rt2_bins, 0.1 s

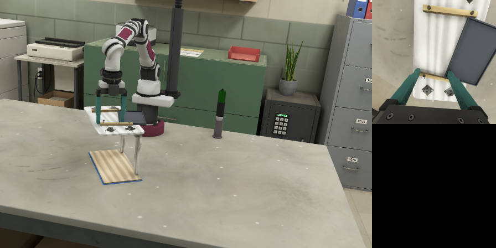R 495 1 206, 0 -1 -100, -57 82 -1, 72. Camera 1778 473 669, -94 -15 -32, -19 98 9

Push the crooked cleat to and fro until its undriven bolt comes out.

0 128 128 128 128 128 128 64
